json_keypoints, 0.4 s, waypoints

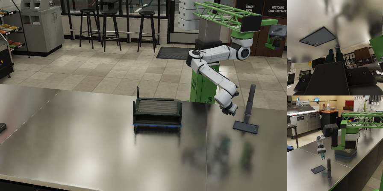R 627 -208 101, -30 61 -73, -90 -43 1, 11. Base. Camera 1852 -1168 965, -85 26 -45, 30 95 -1
{"arm": {"points": [663.4, -281.3, 188.1, 641.1, -201.0, 100.4, 613.2, -214.4, 100.7]}, "base": [0.0, 0.0, 0.000]}

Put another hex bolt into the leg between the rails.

{"arm": {"points": [769.3, -177.6, 106.4, 713.8, -90.9, 43.0, 690.6, -111.3, 42.9]}, "base": [0.1, 0.0, 0.000]}
